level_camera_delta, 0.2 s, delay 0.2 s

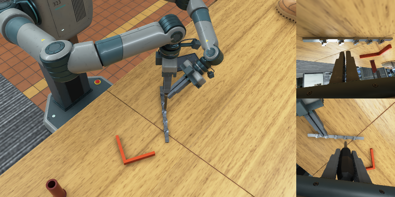R 74 769 653, 1 100 -1, -3 -1 -100, 29. L 99 952 757, -71 60 -35, 41 -4 -91, 4. Base. Camera 1020, 0 79 61, 100 0 0

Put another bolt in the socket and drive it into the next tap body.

R498486510500500500490 L542504617502528476505 B500500500
